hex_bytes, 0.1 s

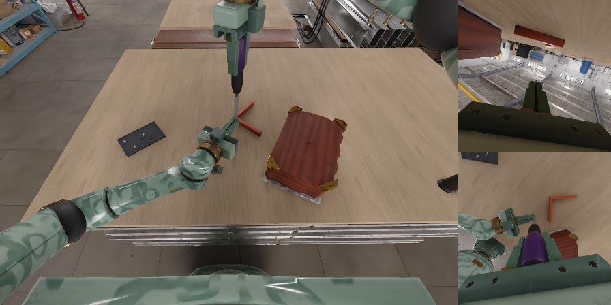R 20 228 399, 1 100 0, 50 -1 87, 34. L 16 415 393, 50 5 86, -86 0 50, 2. Base. Head 0 56. Camera 526, 0 83 56, 100 0 0

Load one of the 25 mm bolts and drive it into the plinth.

801801806800800800C71800800800800800800F91800800800800800
